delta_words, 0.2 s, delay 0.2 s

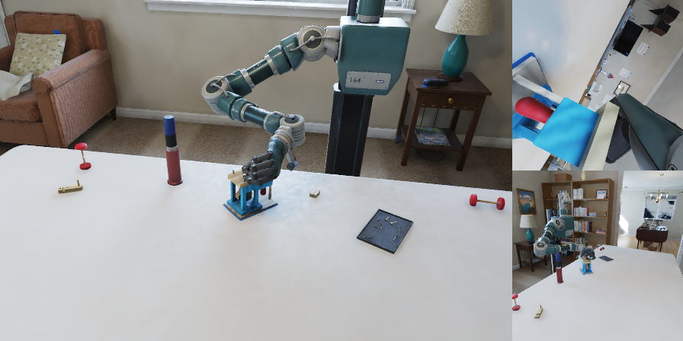R -27 546 878, -91 23 -34, 35 0 -94, 0, tips 17 40 106, 19 53 108, 7 43 70, -10 41 62, -21 40 56. Base. Camera 662, 1 51 86, 100 -1 0

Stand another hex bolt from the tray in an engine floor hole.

R up 1t500501499i500499499m500500500r500500500l500500500
